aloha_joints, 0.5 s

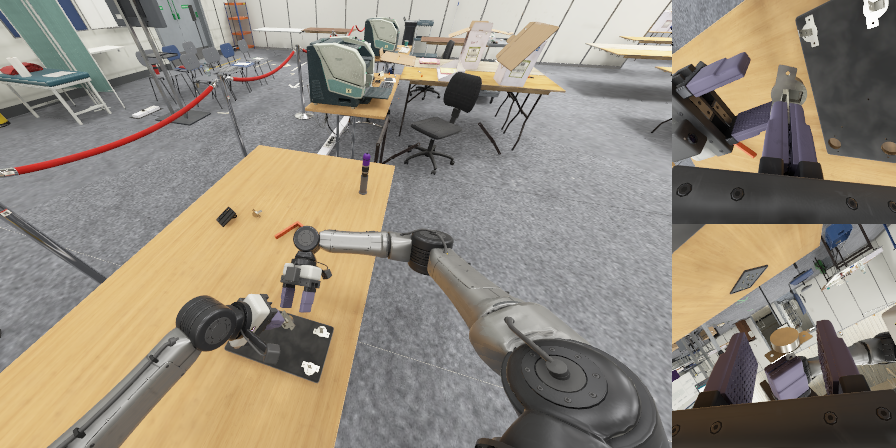R joints 47 47 -56 91 124 -85 -64, 455 -189 965, -44 76 -47, -89 -29 36, 53. L joints 74 13 -87 94 89 -58 66, 457 -130 992, -13 -57 -81, 13 80 -58, 0. Torso joints 382. Base. Head -50 46. Camera 212 -62 1533, 45 -53 -72, -77 -64 0
[1.288, 0.219, -1.514, 1.638, 1.561, -1.015, 1.159, 0.00, 0.812, 0.817, -0.986, 1.590, 2.163, -1.479, -1.114, 0.56, 0.382, 0.000, 0.000, 0.000, -0.874, 0.803]

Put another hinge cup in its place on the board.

[1.323, 0.241, -1.526, 1.606, 1.584, -1.069, 1.186, 0.00, 0.708, 0.940, -0.958, 1.775, 2.171, -1.410, -1.106, 0.64, 0.382, 0.000, 0.000, 0.000, -0.872, 0.805]
